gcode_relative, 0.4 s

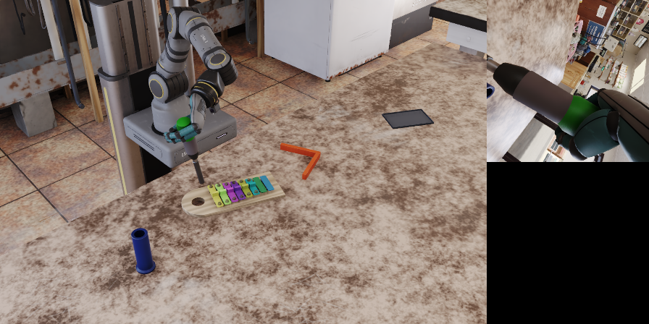R 513 -297 317, -34 -85 -41, 93 -36 -3, 0, tips 12 36 101, 17 40 103, 4 36 101. Base. Camera 1401 -832 967, -62 53 -58, 66 75 -3

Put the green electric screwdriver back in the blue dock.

G91 G1 X-1.6 Y-4.0 Z1.0
